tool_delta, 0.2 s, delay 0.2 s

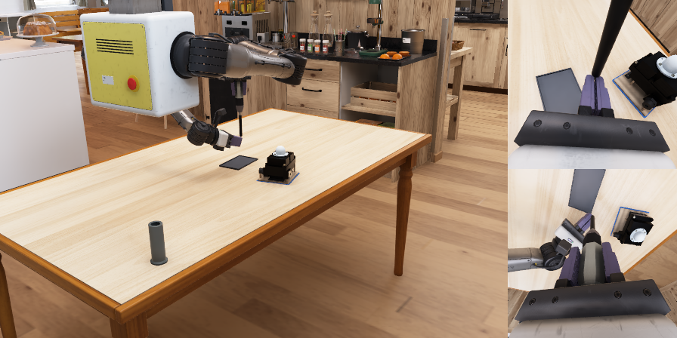R -68 419 2031, 0 100 2, 100 0 -4, 30. L -81 618 2021, 83 35 44, 47 0 -88, 1. Base. Camera 733, -1 34 94, 100 3 0

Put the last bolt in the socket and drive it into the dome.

R500501500500501483470 L500500500500500500499 B500500500
